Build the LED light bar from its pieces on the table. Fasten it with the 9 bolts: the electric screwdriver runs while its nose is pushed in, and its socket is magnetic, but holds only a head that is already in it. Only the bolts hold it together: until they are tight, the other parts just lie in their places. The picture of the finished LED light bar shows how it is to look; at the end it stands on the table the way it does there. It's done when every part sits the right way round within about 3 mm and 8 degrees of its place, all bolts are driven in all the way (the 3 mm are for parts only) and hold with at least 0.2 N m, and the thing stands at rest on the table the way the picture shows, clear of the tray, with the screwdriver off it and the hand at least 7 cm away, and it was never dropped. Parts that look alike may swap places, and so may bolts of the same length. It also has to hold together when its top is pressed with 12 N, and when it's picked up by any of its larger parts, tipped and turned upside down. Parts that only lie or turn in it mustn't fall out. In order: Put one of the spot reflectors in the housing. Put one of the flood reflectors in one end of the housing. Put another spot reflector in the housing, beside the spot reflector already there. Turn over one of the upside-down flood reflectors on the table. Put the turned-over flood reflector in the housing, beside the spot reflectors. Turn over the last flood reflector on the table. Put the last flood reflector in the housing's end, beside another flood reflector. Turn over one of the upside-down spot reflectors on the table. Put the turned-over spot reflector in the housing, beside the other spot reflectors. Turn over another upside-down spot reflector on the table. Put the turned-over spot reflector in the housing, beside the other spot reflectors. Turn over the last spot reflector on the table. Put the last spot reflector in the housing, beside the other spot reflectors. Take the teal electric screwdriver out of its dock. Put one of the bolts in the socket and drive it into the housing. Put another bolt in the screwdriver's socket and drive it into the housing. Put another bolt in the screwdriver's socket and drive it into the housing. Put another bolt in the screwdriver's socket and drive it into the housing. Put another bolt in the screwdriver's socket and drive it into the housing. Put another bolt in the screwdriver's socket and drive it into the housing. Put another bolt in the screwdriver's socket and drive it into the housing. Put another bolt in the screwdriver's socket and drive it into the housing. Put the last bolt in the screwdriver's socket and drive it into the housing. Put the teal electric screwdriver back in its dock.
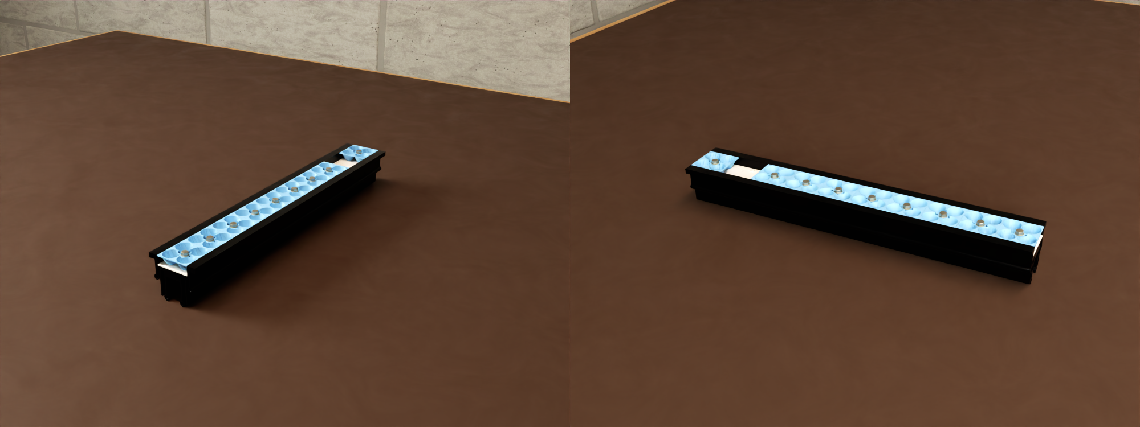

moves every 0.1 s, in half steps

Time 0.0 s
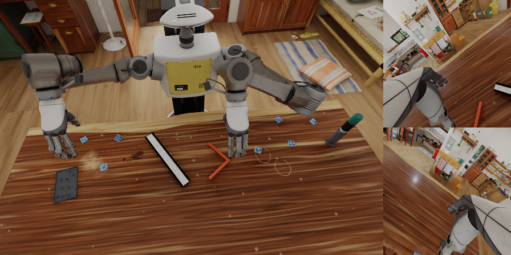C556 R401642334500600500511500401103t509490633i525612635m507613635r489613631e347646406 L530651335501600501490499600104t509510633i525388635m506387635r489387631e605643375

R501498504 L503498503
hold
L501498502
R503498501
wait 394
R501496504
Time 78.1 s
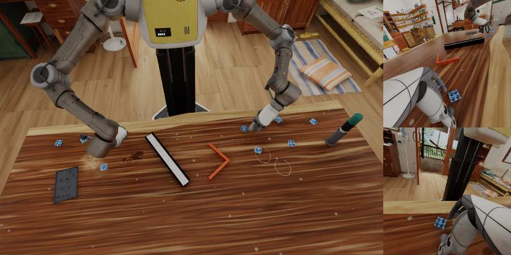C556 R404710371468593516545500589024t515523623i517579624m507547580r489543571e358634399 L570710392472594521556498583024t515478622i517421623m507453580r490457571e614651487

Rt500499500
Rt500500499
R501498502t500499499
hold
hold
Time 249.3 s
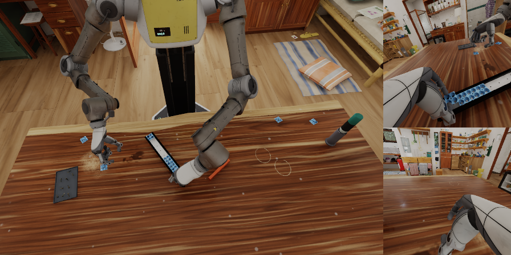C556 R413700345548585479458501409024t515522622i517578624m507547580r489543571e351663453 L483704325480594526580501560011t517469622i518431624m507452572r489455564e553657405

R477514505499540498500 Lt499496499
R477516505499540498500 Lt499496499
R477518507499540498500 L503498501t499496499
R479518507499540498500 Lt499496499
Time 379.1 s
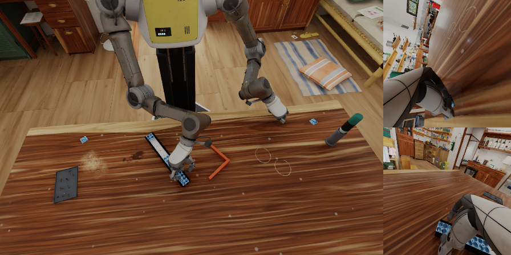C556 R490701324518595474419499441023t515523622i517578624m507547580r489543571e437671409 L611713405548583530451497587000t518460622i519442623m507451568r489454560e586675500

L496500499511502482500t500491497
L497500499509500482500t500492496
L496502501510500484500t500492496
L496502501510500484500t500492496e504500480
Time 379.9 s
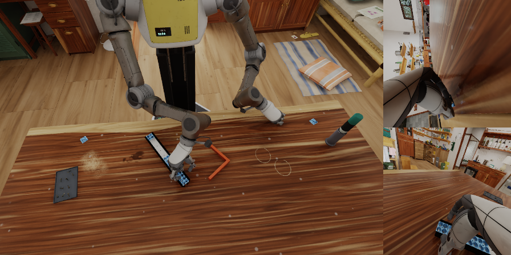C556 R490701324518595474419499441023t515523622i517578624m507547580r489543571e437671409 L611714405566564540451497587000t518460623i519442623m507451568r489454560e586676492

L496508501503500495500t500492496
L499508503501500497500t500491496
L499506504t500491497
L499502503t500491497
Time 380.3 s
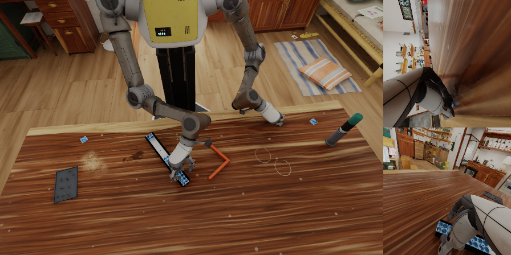C556 R490701324518595474419499441023t515523622i517578624m507547580r489543571e437671409 L611716405568561541451497587000t518460622i519442623m507451568r489454560e586677492

Lt500491497
Lt500492497
Lt500492497
Lt500492497
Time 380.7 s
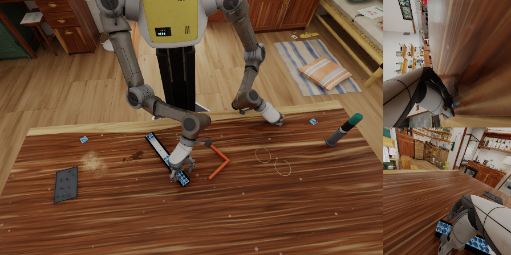C556 R490701324518595474419499441023t515523622i517578624m507547580r489543571e437671409 L611716405568561541451497587000t518460622i519442623m507451568r489454560e585677492

Lt500491496i501508496
Lt500491496
Lt500491496
L496498499t500491497
L493498498t500491497
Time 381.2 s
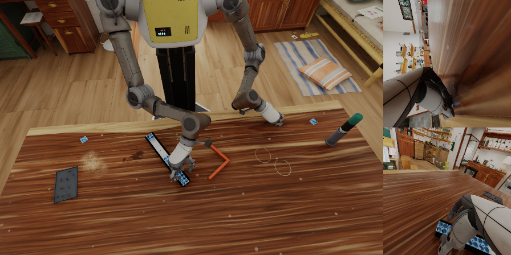C556 R490701324518595474419499441023t515523622i517578624m507547580r489543571e437671409 L611716405568561541451497587000t518460622i519442623m507451568r489454560e585677492

L491498497t500491496
L490498495t500491496
L492498496t500491496
L496498499t500491496
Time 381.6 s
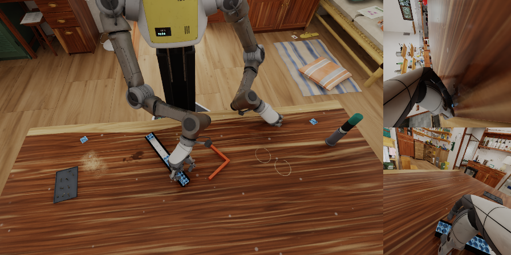C556 R490701324518595474419499441023t515523622i517578624m507547580r489543571e437671409 L609716404568561541451497587000t518460623i519442623m507451568r489454560e584677490

Lt500491496
Lt500491496
Lt500491496
Lt500491496
Lt500491496
Lt500491496
Lt500491496
Lt500491496i501507497
Lt500491496
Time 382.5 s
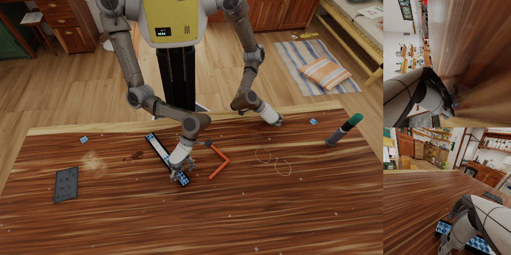C556 R490701324518595474419499441023t515523622i517578624m507547580r489543571e437671409 L609716404568561541451497587000t518460623i519442623m507451568r489454560e584678490

Lt500491496
Lt500491496
Lt500491496
Lt500491496
L496498501t500496498i501503498
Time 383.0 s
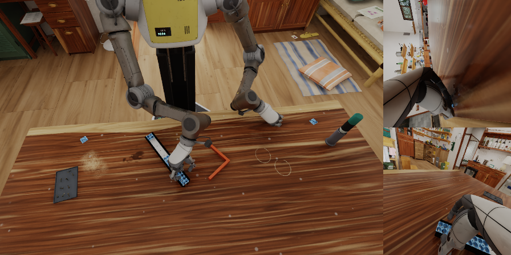C556 R490701324518595474419499441023t515523622i517578624m507547580r489543571e437671409 L609716404568561541451497587000t518460623i519442623m507451568r489454560e584678490

L496500499t500501500i500499500
L493498498
L488496495
L484496495t500502500i500498500m500501502r500501502
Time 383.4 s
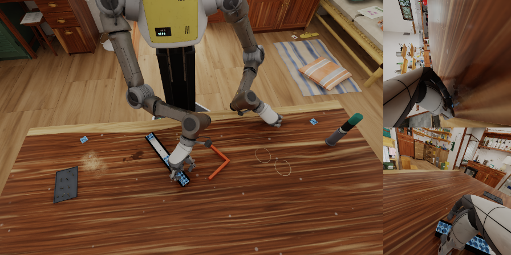C556 R490701324518595474419499441023t515523622i517578624m507547580r489543571e437671409 L608716403568561541451497587000t518461622i519441623m507451568r489454560e584678490

L481496493t500501500i500497501m500501506r500501506
L481494493t499503500i499495501r500501506
L481486491t500501500m500500507r500501506
L485482492499496503500t499503500i499496500m500500506r500501505
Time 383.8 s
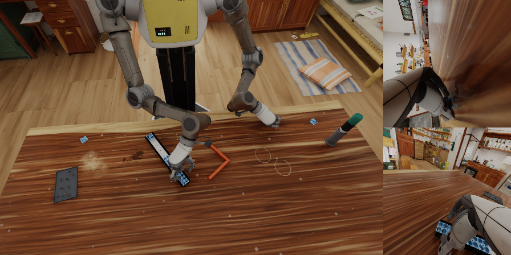C556 R490701324518595474419499441023t515523622i517578624m507547580r489543571e437671409 L604715401568561541451497587002t517463622i519436624m507453574r489455567e582679487

L487480493496488508500m500500506r500501504
L493484498492480513500t500503500i500497500m500501503
L498490501488476516500m500500502
L501492502486472517500t500503500i500497500r500500501
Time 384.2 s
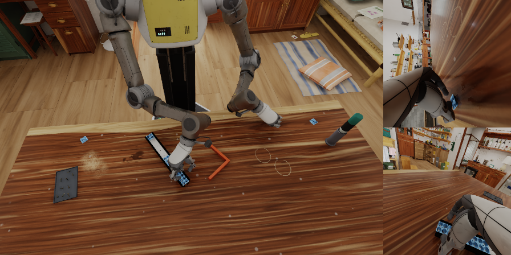C556 R490701324518595474419499441023t515523622i517578624m507547580r489543571e437671409 L603713401559567544443497582006t517465622i518433624m507453579r489456571e578682484

L501492502484470516500t500501500i500499500e479512479
L501494502484470516500t499503500i499497500
L503494503484470516500t500500499i499500500
L502494506483470514500t499503500i499497500
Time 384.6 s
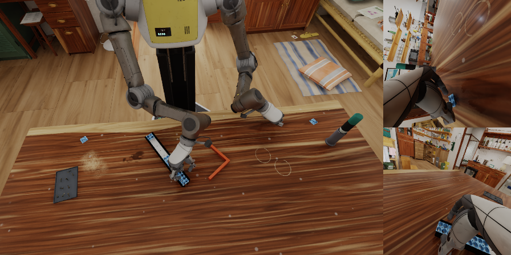C556 R490701324518595474419499441023t515523622i517578624m507547580r489543571e437671409 L603712401537580546425497566010t517468622i518430624m507453580r489456571e573684481

L502494506481470512500t500501500i500500499
L502494506481470512500t500504500i500497499
L501494504480470510500t500501500i500500499
L502494506480470509500t500503500i500497500
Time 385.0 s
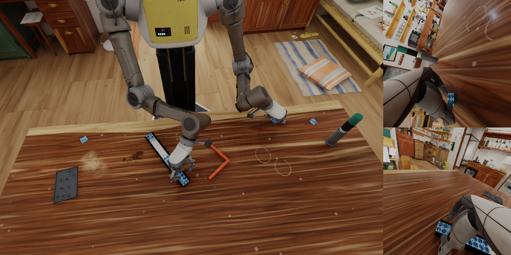C556 R490701324518595474419499441023t515523622i517578624m507547580r489543571e437671409 L603712402520589541413497548013t516470622i518429623m507453580r489456571e567687479

L500494506478470509500t500501500i500499500
L501494508478470509500t500502500i500498500
L501494508479470507500t500501500e476506497
L499496509478470505500t500502500i500498500
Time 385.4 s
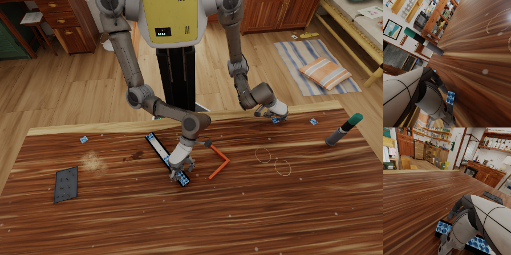C556 R490701324518595474419499441023t515523622i517578624m507547580r489543571e437671409 L603711402505596529404497528016t516472622i518427623m507453580r489456571e561688478

L499496509478470503500t500501500
L499496509477470501500t500502500
L499496509477470501500t500501500
L499496509477470501500t500502500i499499500
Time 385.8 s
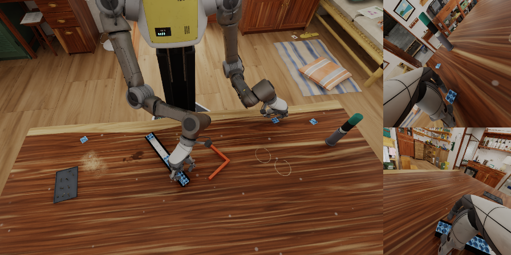C556 R490701324518595474419499441023t515523622i517578624m507547580r489543571e437671409 L603711403499599512400498507018t516473622i518425623m507453580r489456571e554690479

L499496509477470499500t500501500
L498496507476470497500t500502500i500498500
L498498507478472497500t500501500i500499500e471504503
L496498508477470495500t500501500i500498500
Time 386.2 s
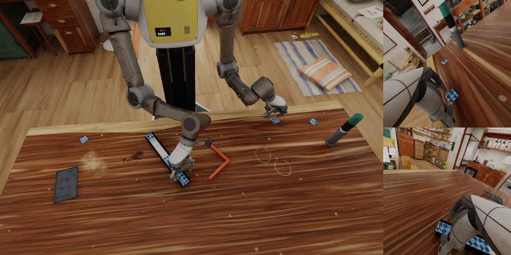C556 R490701324518595474419499441023t515523622i517578624m507547580r489543571e437671409 L603711404499600495401498485021t515475622i517424623m507453580r489456571e546691480

L494496508477470495500i500499500
L494496506479470492500t500501500i500499500
L496498508478470490500
L495498506480472490500t500502500i500499500
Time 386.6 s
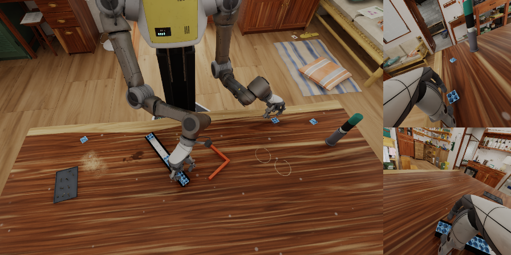C556 R490701324518595474419499441023t515523622i517578624m507547580r489543571e437671409 L603710404506598479407499464022t515476622i517423623m507453580r489456571e538691480

L495498506480474490500e482500508
L495498506485478492500e500500513
L497500505490484495500e507500510
L499498503494492495500
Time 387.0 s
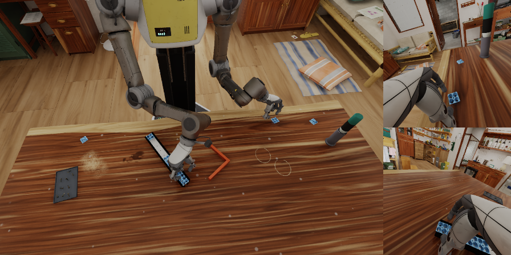C556 R490701324518595474419499441023t515523622i517578624m507547580r489543571e437671409 L603710405516594470413499450024t515477622i517422623m507453580r489456571e536691482

hold
L496498501
hold
hold
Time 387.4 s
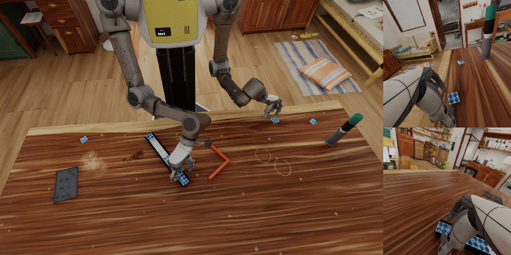C556 R490701324518595474419499441023t515523622i517578624m507547580r489543571e437671409 L603710405517594469414499449024t515477622i517422623m507453580r489456571e536691483

L499498503
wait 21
L501500502
L504504501500504500500
L509508501500508500500t500499500e522500516
L515516501498514501500t500496499i500503499m500500499r500500498e542496533
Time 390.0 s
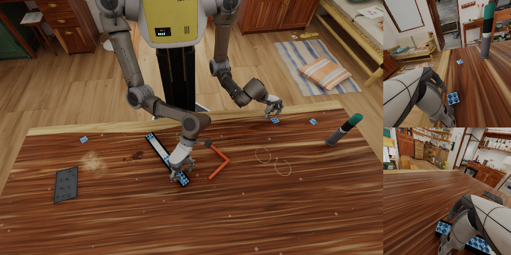C556 R490701324518595474419499441023t515523622i517578624m507547580r489543571e437671409 L604711405516594469413499452024t515477622i517422623m507453580r489456571e538691484

L519522500498518501500i500504499m500500496r500500497e553494540
L513524502498514501500t500496499r500500497e546494534
L507520502500508500500t500502501i500498501m500500501r500500502e534494523
L500512500e525494513
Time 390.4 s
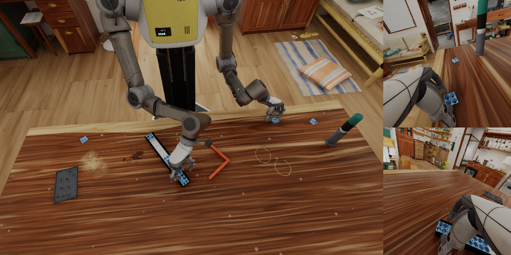C556 R490701324518595474419499441023t515523622i517578624m507547580r489543571e437671409 L607716405513594467408499460018t516473621i517425623m507453577r489456569e547690492

L498504501e521496508
hold
hold
L499498503
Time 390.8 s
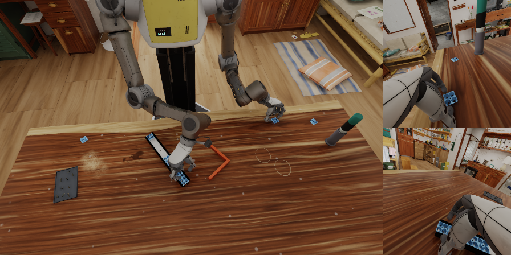C556 R490701324518595474419499441023t515523622i517578624m507547580r489543571e437671409 L607717405513594467408499460022t515476622i517422623m507453580r489456572e549690493

Lt501498500i500502500
Lt501495500i500505500
Li501509500
Lt501495500i501505500
Lt501495500i501505500
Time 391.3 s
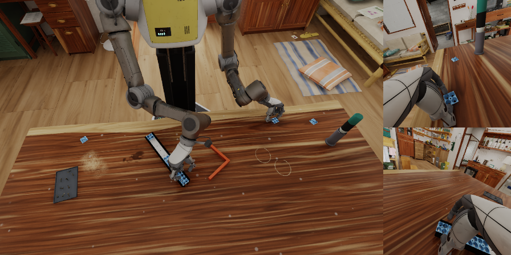C556 R490701324518595474419499441023t515523622i517578624m507547580r489543571e437671409 L607717405513594467408499460014t516471622i518429624m507453580r489456572e549690493

Lt501495500i500499500
Lt500498499i500503499r500500499
Lt500498499i500504499m500500497r500500497
hold
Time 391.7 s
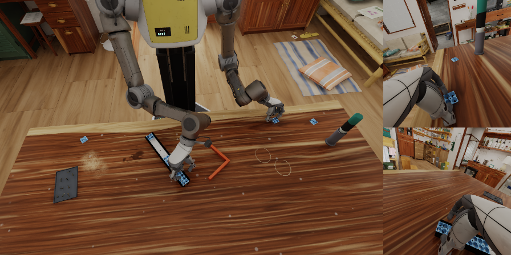C556 R490701324518595474419499441023t515523622i517578624m507547580r489543571e437671409 L607717405513594467408499460012t516469622i518430623m507453579r489456571e549690493

L498496501t500497500i501505499m500500496r500500497e513498500
L498494501m500500497r500500497e520496504
L498492501t500496499m500500497r500500497e524496503
L499486503t500495499m500500497r500500497
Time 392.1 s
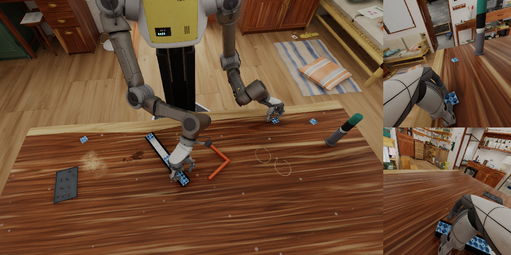C556 R490701324518595474419499441023t515523622i517578624m507547580r489543571e437671409 L607716405513594467408499460011t516469623i518432623m507453575r489456567e552689494

L497478503t500495499m500500497r500499497e516498497
L497472503t500496499
L498480501
hold
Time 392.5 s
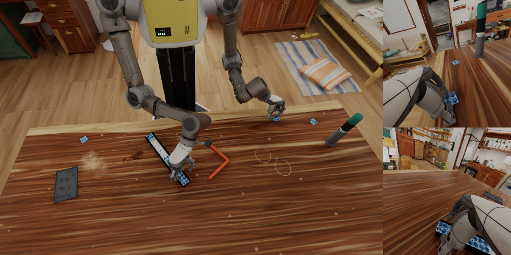C556 R490701324518595474419499441023t515523622i517578624m507547580r489543571e437671409 L607712405513594467408499460011t516469623i518431624m507453572r489455564e554689494

hold
L499498503t500496499
Lt500496499
Lt500496499
Lt500496499
Lt500496499
Lt500496499
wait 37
R489498506 L496492499500502500500
R477496514498500501500 L489482499500506500500
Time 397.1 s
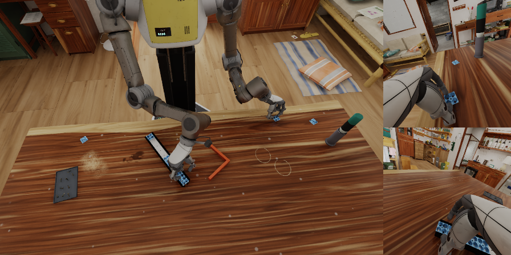C556 R490701324518595474419499441023t515523622i517578624m507547580r489543571e436672409 L607712405513594467408499460011t516469623i518431624m507453572r489455564e554689494

R451496524497500499500 L477472493498512501500
R427498536497498497500 L462464487498520501500
R411496543496498495500e417534541 L453458483500528500500e512496505
R405494545494498495500 L448456483500532500500
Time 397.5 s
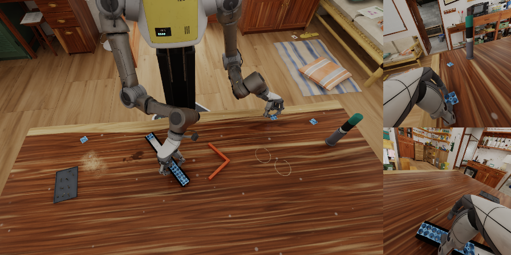C556 R476700330520594472420499441023t515523622i517578624m507547580r489543571e424678416 L600705402508593465404499474011t516469623i518431624m507453572r489455564e555688494

R405496545495496497500 L448462481500532500500
R405500545497496497500e412522553 L448470481500532500500e515496501
R403500545497498497500 L448478481501532502500
R399500547497498497500 L446488481501534502500
